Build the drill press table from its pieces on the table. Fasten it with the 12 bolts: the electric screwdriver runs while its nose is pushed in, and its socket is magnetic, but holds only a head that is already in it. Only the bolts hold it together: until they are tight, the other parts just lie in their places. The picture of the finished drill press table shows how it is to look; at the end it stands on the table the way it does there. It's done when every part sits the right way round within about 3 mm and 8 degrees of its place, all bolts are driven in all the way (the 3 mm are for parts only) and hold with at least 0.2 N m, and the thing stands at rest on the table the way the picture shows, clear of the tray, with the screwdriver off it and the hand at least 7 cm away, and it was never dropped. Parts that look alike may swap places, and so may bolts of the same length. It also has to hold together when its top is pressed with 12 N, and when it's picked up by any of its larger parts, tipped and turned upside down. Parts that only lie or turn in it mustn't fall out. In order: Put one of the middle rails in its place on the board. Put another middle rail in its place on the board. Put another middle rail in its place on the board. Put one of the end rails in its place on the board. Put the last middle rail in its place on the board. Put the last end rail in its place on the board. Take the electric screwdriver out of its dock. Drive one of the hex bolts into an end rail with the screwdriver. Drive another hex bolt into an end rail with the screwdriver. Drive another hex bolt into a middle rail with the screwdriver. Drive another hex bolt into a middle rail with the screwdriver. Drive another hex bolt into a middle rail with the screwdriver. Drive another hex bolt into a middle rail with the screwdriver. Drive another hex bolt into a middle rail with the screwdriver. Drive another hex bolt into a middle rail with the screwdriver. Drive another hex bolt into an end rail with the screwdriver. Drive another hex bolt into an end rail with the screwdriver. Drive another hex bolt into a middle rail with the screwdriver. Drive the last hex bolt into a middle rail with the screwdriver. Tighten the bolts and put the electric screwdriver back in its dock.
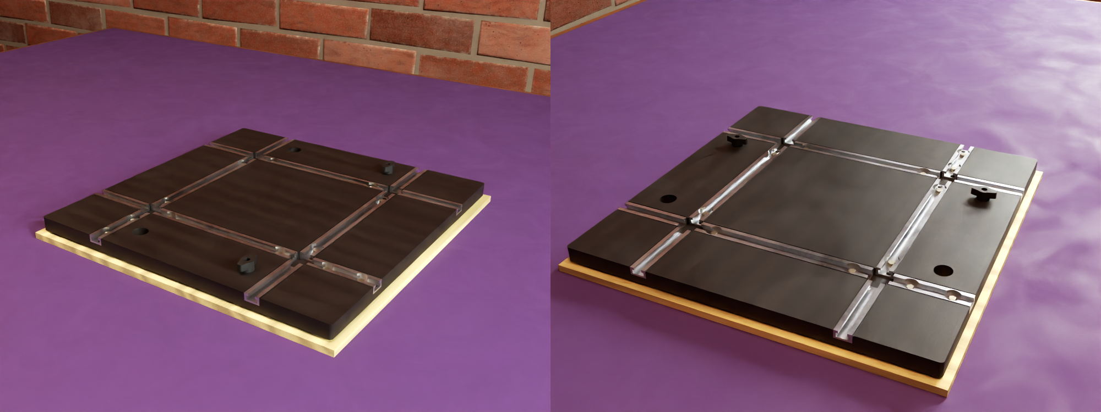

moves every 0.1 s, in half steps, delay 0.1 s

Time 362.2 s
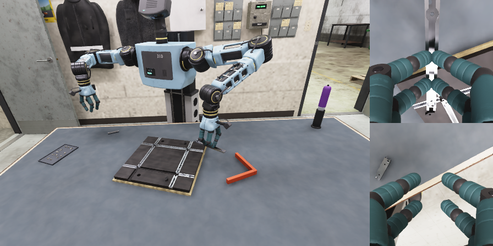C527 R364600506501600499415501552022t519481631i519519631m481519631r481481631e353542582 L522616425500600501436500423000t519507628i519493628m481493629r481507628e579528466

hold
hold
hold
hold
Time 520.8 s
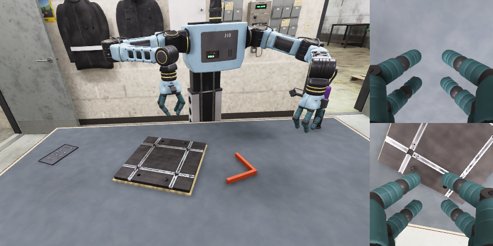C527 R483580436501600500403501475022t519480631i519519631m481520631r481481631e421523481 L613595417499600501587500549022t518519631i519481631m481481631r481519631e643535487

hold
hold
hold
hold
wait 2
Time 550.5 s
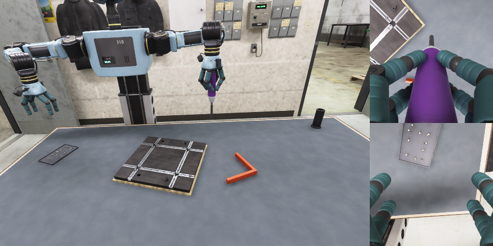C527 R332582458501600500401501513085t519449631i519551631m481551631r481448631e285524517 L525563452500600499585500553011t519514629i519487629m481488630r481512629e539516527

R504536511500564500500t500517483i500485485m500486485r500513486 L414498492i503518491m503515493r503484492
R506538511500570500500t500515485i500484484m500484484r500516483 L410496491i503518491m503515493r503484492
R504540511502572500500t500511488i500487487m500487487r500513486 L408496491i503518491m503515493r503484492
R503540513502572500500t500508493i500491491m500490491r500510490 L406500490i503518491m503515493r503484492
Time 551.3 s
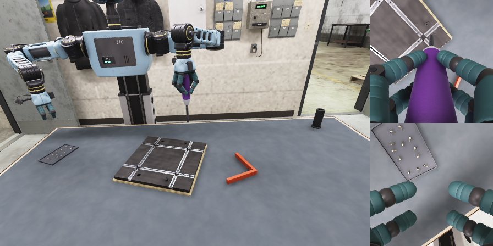C527 R334594462500600501437499578026t519480610i519522610m481523610r481477610e285526517 L497564448501600499585500553011t519513629i519487629m481488630r481512629e538521511

R506538511500572500500t500505500i500495500m500494500r500505500 L407502493i503518491m503515493r503484492
R506538511502572502500i500495500m500495500r500505500 L406502492i503518491m503515493r503484492e471520424
R506538511502572502500t500501500i500499499m500499499r500501499 L406504492i503518491m503515493r503484492
R506538511500572502500t500503498i500494497m500494497r500506497 L406504492i503518491m503515493r503484492
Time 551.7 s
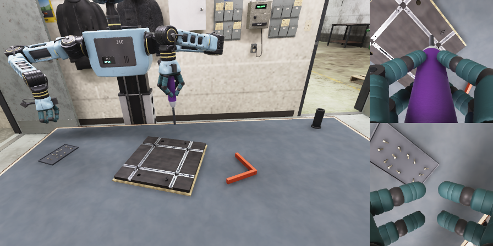C527 R335601464499600501474499597010t519488609i519514609m481513609r481485609e285528516 L482564447501600499585500553010t519513629i519487629m481488630r481512629e534525499

R505540513500572502500t500506496i500491494m500491494r500509494 L407506495500500502500i503518491m503515493r503484492
R505540513500572502500i500492495 L407506495i503518491m503515493r503484492e452516425
R505538513502572502500t500498502i500502503m500502503r500499503 L406508492i503518491m503515493r503484492
R505538513502572502500m500505504r500496504e504516493 L406510490i503518491m503515493r503484492
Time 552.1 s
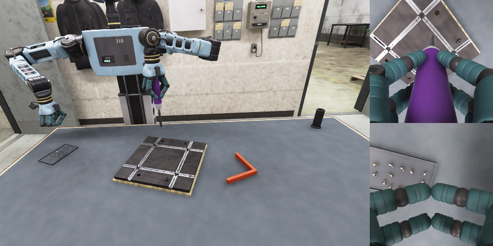C527 R337607465498600502516498599000t519493606i519507605m481506605r481493605e286529515 L466566445500600499585500553010t519513629i519487629m481488630r481512629e527529487

R506538511500572502500 L408510491i503518491m503515493r503484492
R506540511499570504500 L407512493i503518491m503515493r503484492
R506542511499570504500 L409514495i503518491m503515493r503484492e437500442
R506540511501572504500 L409514495500500502500i503518491m503515493r503484492
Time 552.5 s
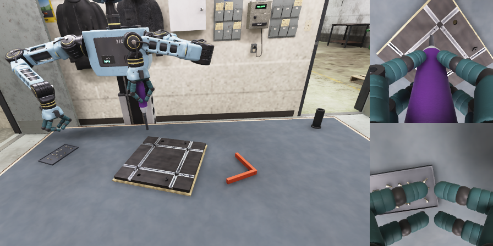C527 R338614467498600503554498584005t519489609i519511609m481511609r481489609e286532514 L451568443501600500585500553010t519513629i519487629m481488630r481512629e518530475

R506538511502572502500 L409514493i503518491m503515493r503485492
R506538511500572502500 L411514494i503518491m503515493r503485492
R506538511500568502500e504512489 L420514493i503518491m503514493r503485493
R506538511499564504500 L432512494i503518491m503514493r503485493e445502470
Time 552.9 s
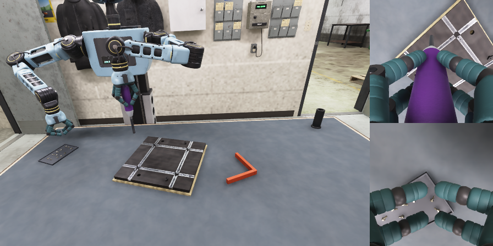C527 R339621468498600505583499555006t519489609i519511609m481511609r481489609e287536513 L435571442501600500585500553010t519513629i519487629m481489630r481511629e506531466

R504538509499556504500 L447508497i503518491m503514493r503485493
R504540509500546502500 L464504498i503518491m503514493r503485493
R505538507500532502500 L478502499i503518491m503514493r503485493
R503534505500520500500 Li503518491m503514493r503485493
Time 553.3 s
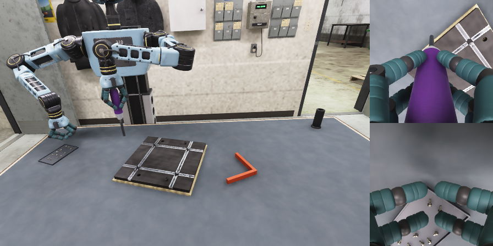C527 R339628469498600506597501524006t519489609i519511609m481511609r481489609e288538511 L425573441500600500585500553010t519513629i519487629m481489630r481511629e497531462

R504528503 L498498502500500502500i503518491m503514493r503485493
R502520502 Li503518491m503514493r503485493
R502512502 Li503518491m503514493r503485493
Li503518491m503514493r503485493
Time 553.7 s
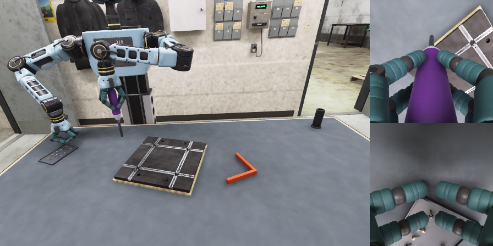C527 R340633469498600506599501516006t519489609i519511609m481511609r481489609e289540510 L424573441500600500585500553010t519513629i519487629m481489630r481511629e496531461

Li503518491m503514493r503485493
Li503518491m503514493r503485493
Li503518491m503514493r503485493
Li503518491m503514493r503485493
Li503518491m503514493r503485493
Li503518491m503514493r503485493
Li503518491m503514493r503485493
Li503518491m503514493r503485493
Li503518491m503514493r503485493
Li503518491m503514493r503485493
Li503518491m503514493r503485493
Li503518491m503514493r503485493
Li503518491m503514493r503485493
Li503518491m503514493r503485493
Li503518491m503514493r503485493
Li503518491m503514493r503485493
Li503518491m503514493r503485493
Li503518491m503514493r503485493
Li503518491m503514493r503485493
Li503518491m503514493r503485493
Li503518491m503514493r503485493
Li503518491m503514493r503485493
Li503518491m503514493r503485493
Li503518491m503514493r503485493
Li503518491m503514493r503485493
Li503518491m504514493r503485493
Li503518490m504514493r503485493
Li503518490m504514493r503485493
Li503518491m504514493r503485493
Li503518491m504514493r503485493
Li503518491m504514493r503485493
Li503518491m504514493r504485493
Li503518491m504514493r504485493
Li503518491m504514493r504485493
Li503518491m504514493r504485493
Li503518491m504514493r504485493
R500500498500498502500 Li503518491m504514493r504485493
R501500494500496502500 Li503518491m504514493r504485493
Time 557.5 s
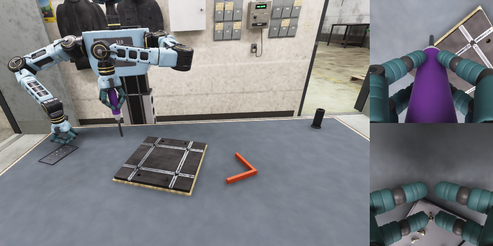C527 R340634469498600506599501516006t519489609i519511609m481511609r481489609e289541510 L424573441499600500585501553010t519513629i519487629m481489630r481511629e496531461

R500500492 Li503518491m504514493r504485493
R500500492500496500500 Li504518491m504514493r504485493
R501500494500496500500 Li504518491m504514493r504485493
Li504518491m504514493r504485493
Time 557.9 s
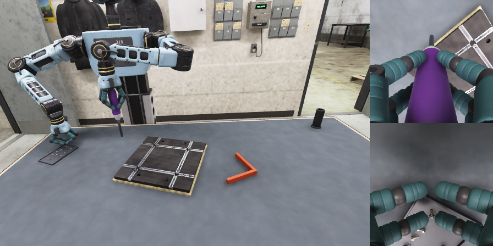C527 R340634467498600506598501518006t519489609i519511609m481511609r481489609e290541509 L424573441499600500585501553010t519513629i519487629m481489630r481511629e496531461

Li504518491m504514493r504485493
Li504518491m504514493r504485493
R500498502 Li504518491m504514493r504485493
Li504518491m504514493r504485493
Li504518491m504514493r504485493
Li504518491m504514493r504485493
Li504518491m504514493r504485493
Li504518491m504514493r504485493
Li504518491m504514493r504485493
Li504518491m504514493r504485493
Li504518491m504514493r504485493
Li504518491m504514493r504485493
Li504518491m504514493r504485493
Li504518491m504514493r504485493
Li504518491m504514493r504485493
Li504518491m504514493r504485493
Li504518491m504514493r504485493
Li504518491m504515493r504486493
Li504518491m504515493r504486493
Li504518491m504514493r504485493
Li504518491m504514493r504485493
Li504518491m504514493r504486493
Li504518491m504515493r504486493
Li504518491m504515493r504486493
Li504518491m504514493r504485493
Li504518491m504514493r504485493
Li504518491m504515493r504486493
Li504518491m504515493r504486493
Li504518491m504515493r504486493
Li504518491m504514493r504486493
Li504518491m504514493r504486493
Li504518491m504515493r504486493
Li504518491m504515493r504486493
Li504518491m504515493r504486493
Li504518491m504515493r504486493
Li504518491m504515493r504486493
Li504518491m504515493r504486493
Li504518491m504515493r504486493
Li504518491m504515493r504486493
Li504518491m504515493r504486493
Li504518491m504515493r504486493
Li504518491m504515493r504486493
Li504518491m504515493r504486493
R502504502 Li504518491m504515493r504486493
R501508504 Li504518491m504515493r504486493
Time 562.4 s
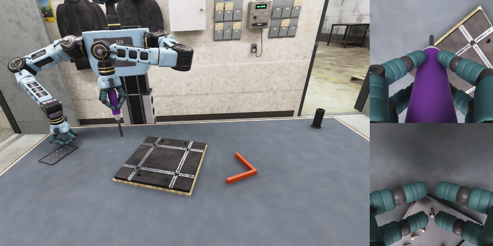C527 R339634467498600506598501519006t519489609i519511609m481511609r481489609e290541509 L424573441499600500585501553010t519513629i519487629m481489630r481512629e496531461

R501512504 Li504518491m504515493r504486493
R502512502 Li504518491m504515493r504486493
R502510500 Li504518491m504515493r504486493
R504508501 Li504518491m504515493r504486493
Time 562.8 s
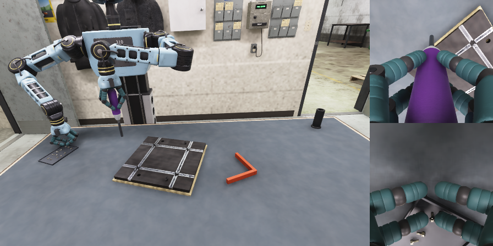C527 R339636467498600506598501519006t519489609i519511609m481511609r481489609e290542509 L424573441499600500585501553010t519513629i519487629m481489630r481512629e496531461

Li504518491m504515493r504486493
Li504518491m504515493r504486493
Li504518491m504515493r504486494
Rm500501502r500499502 Li504518491m504515493r504486494
Li504518491m504515493r504486493
Rm500502502 Li504518491m504515493r504486493
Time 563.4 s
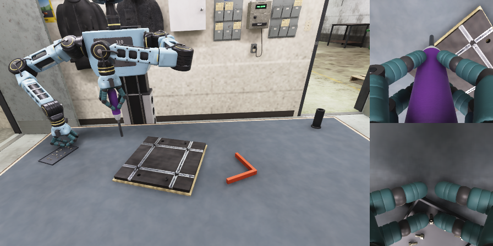C527 R340637467498600506598501519006t519489609i519511609m481510608r481489608e290543508 L424573441499600500585501553010t519513629i519487629m481489630r481512629e496531461

Rm500502502 Li504518491m504515493r504486493
Li504518491m504515493r504486493
Rm500503502r500499502 Li504518491m504515493r504486493
Li504518491m504515493r504486493
Rm500503503 Li504518491m504515493r504486493
Li504518491m504515492r504486493
Rm500503503r500499503 Li504518491m504515492r504486493
Rr500498503 Li504518491m504515493r504486493
Li504518491m504514493r504486493
Rm500504503 Li504518491m504514493r504486493
R502502502t500501499i500498499m500499500r500501500 Li504518491m505514493r504486493
Rt500502498i500496497m500497498r500503498 Li504518491m505514493r504486493
Rt500502499 Li504518491m505514493r504486493
R500500502m500497498r500503498 Li504518491m505514493r504486493
Rt500501500 Li504518491m505514493r505486493
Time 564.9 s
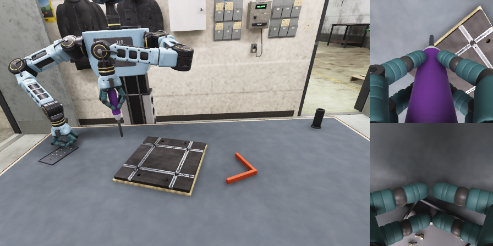C527 R340637467498600506598501519001t519491608i519508607m481508607r481492607e290543508 L424573441499600500585501553010t519513629i519487629m481489629r481512629e496531461

Rt500501500i500499500 Li504518491m505514493r505486493
Rt500501500i500499500 Li504518491m505514493r505486493
Rt500501500m500499500r500502500 Li504518491m505514493r505486493
Ri500499500m500498500 Li504518491m505514493r505486493
Li504518491m505514493r505486493
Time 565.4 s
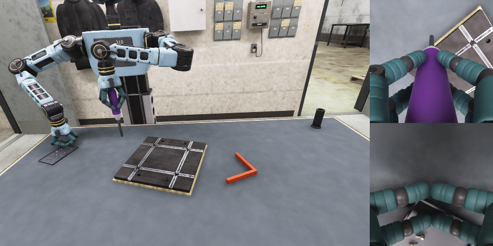C527 R340637467498600506598501519000t519492608i519507607m481507607r481493607e290543508 L424573441499600500585501553010t519513629i519487629m481489629r481512629e496531461

Rt500501500i500498500 Li504518491m505514493r505486493
Li504518491m505514493r505486493
Rm500499500r500501500 Li504518491m505514493r505486493
Rt500502500m500498500r500502500 Li504518491m505514493r505486493
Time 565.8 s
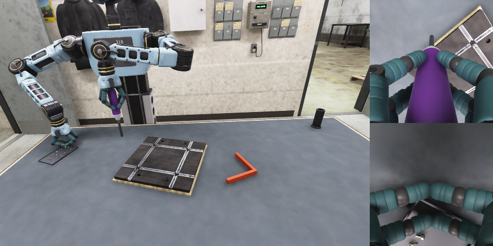C527 R340637467498600506598501519000t519492608i519506607m481506607r481494607e290543508 L424573441499600500585501553010t519513629i519487629m481489629r481512629e496531461

Rt500502499 Li504518491m505514493r505486493
Ri500498499 Li505518491m505514493r505486493
Rt500502499m500498499r500502499 Li505518491m505514493r505486493
Li505518491m505514493r505486493
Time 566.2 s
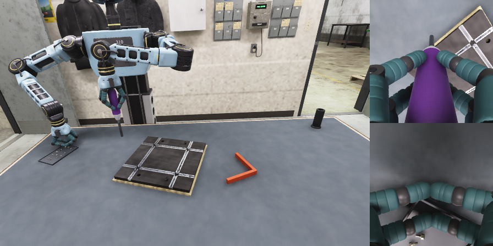C527 R340637467498600506598501519000t519493608i519506607m481505608r481495608e290543508 L424573441499600500585501553010t519513629i519487629m481489629r481512629e496531461

Li505518491m505514493r505486493
Li505518491m505514493r505486493
Li505518491m505514493r505486493
Rt500500499i500499500m500501500r500499500 Li505518491m505514493r505486493
R502498502t500497500i500503501m500504501r500496501 Li505518491m505514493r505486493
Rt500495500i500506501m500506501r500493501 Li505518491m505514493r505486493
Rt500496501m500506501r500494501 Li505518491m505514493r505486493
